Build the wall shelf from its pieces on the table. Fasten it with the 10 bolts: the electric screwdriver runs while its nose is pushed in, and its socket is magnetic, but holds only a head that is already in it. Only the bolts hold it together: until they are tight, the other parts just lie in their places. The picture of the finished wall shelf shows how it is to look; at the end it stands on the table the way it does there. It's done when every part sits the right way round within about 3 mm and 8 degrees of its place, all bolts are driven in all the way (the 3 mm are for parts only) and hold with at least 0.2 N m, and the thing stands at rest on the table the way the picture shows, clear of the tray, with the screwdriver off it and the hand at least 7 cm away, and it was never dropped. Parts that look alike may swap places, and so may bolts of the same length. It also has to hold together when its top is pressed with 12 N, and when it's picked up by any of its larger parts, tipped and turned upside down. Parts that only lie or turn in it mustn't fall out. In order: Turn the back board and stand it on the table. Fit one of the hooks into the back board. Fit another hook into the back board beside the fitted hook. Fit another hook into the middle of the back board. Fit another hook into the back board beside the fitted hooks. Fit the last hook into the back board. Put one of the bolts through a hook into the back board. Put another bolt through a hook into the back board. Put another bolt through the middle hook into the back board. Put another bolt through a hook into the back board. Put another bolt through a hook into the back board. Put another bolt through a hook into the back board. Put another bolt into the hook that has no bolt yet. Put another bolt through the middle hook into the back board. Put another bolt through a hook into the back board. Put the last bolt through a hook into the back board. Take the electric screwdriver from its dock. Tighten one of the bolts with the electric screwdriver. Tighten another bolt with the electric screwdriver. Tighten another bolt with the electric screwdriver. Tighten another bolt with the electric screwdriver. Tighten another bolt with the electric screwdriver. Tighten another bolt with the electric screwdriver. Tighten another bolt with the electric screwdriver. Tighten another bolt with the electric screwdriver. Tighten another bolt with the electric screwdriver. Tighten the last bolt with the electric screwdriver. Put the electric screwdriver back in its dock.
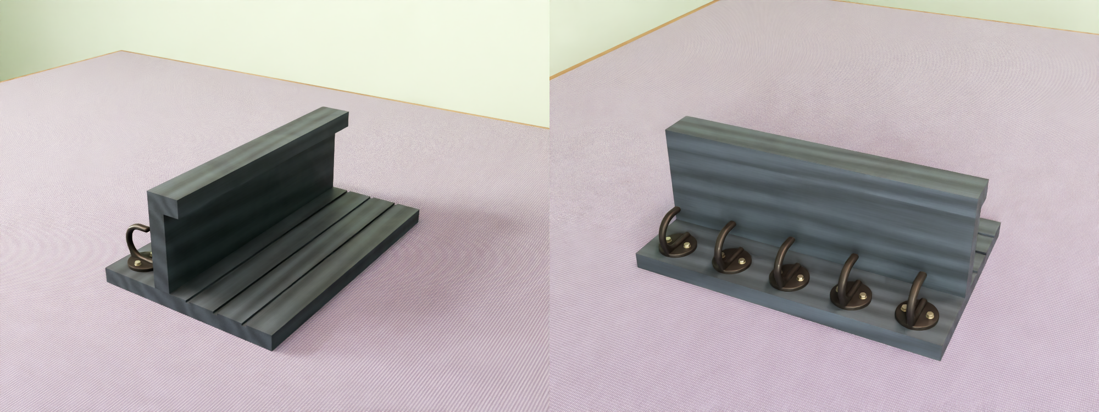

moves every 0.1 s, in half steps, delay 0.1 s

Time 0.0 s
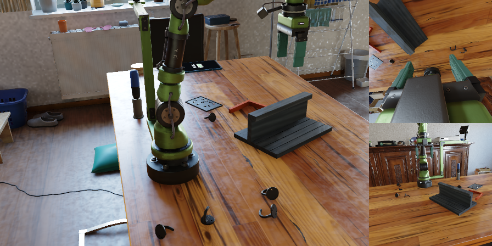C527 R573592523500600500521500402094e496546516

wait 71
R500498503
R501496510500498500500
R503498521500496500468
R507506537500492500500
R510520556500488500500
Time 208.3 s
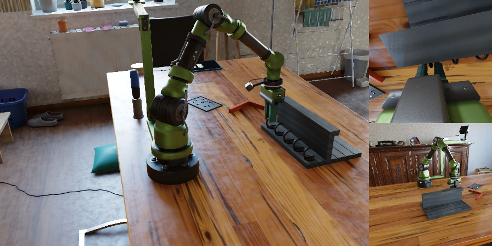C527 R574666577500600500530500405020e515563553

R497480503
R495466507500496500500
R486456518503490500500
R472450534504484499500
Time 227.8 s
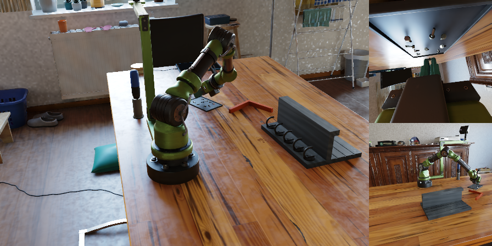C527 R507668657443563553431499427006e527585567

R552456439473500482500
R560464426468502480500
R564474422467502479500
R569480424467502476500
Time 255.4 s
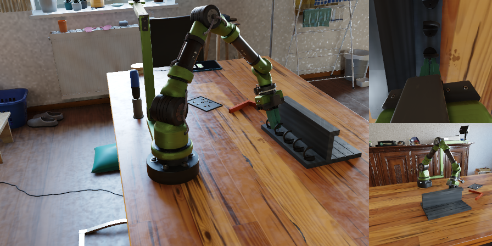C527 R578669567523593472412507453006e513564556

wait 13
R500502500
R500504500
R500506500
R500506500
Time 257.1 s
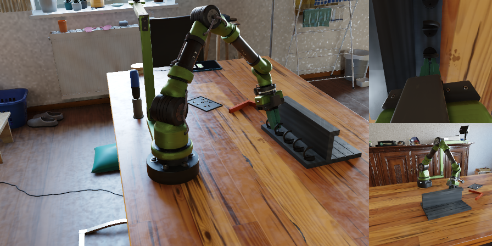C527 R578670567523593472412507453006e513564556

hold
R501502501
hold
R503502500
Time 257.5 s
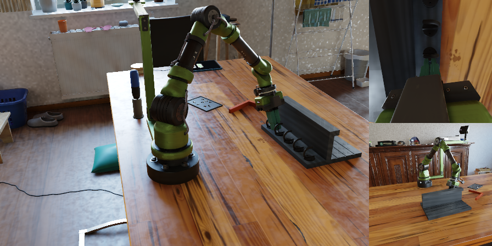C527 R578671567523593472412507453006e514565556

hold
hold
R500502500
hold
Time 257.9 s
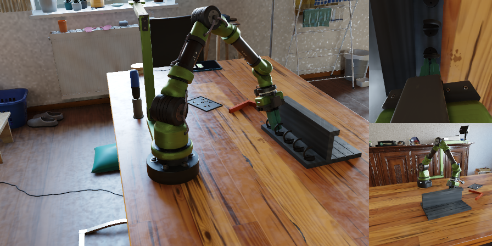C527 R578671567523593472412507453006e514565556

R500502500
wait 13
R500500500500500500515
R500500500500500500504
hold
hold
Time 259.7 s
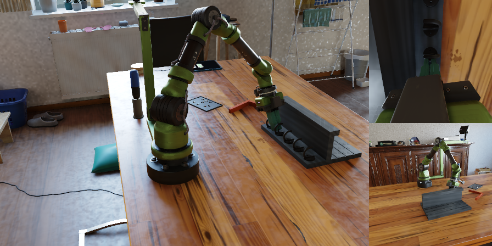C527 R578671567523593472412507453006e514565556

hold
hold
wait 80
R500498500
R499492501
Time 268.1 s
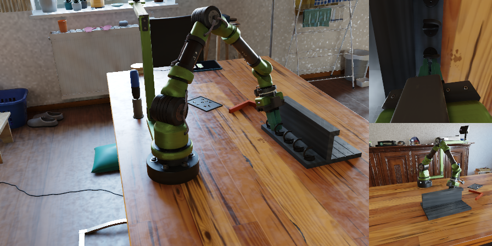C527 R578671567523593472412507453010e514565556

R498484504
R497474506
R493464507500498500500
R487456512500496503500
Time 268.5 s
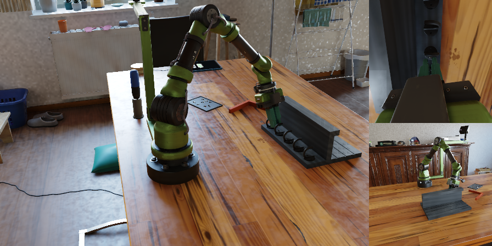C527 R578667568523593472412508453010e513564555

R478454520501494510503
R466456537501488518500
R454464550500484527500
R439478564501478534500
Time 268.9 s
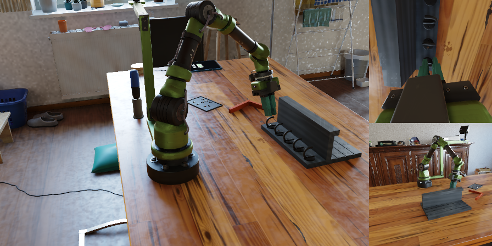C527 R572657574516595474415500447013e510560552

R430488572504474537500
R429496576505474538500
R429500576507474540500
R430500575510474540500
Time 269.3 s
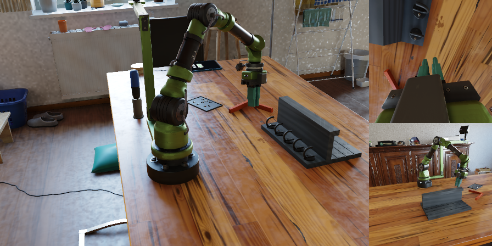C527 R557655590494597478429480432013e511562554

R431500576512474540500
R434504574514474539500
R433506572515474537500
R432506571517476536500
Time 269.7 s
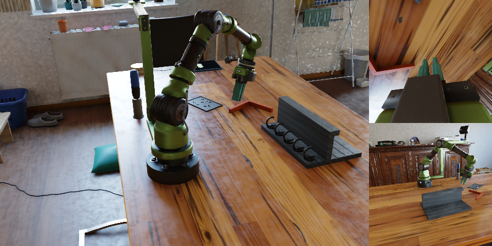C527 R543655606470594483452469418013e516568559

R432506571520476536500
R433510572520476536500
R434514574521478535500
R433516572524480535500
